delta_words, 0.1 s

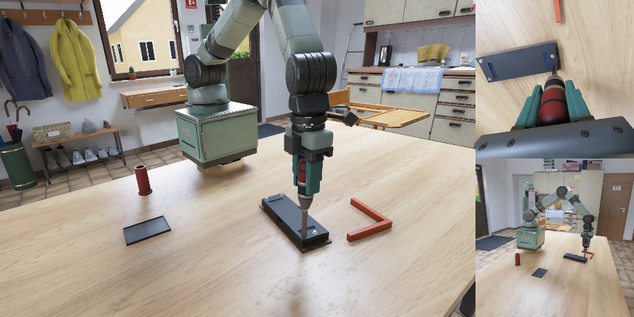R 130 267 502, 1 100 0, 37 0 -93, 35. Camera 1195, -2 37 93, 100 6 0

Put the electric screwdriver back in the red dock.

R down 10 away 3 tipaway 0 close 35
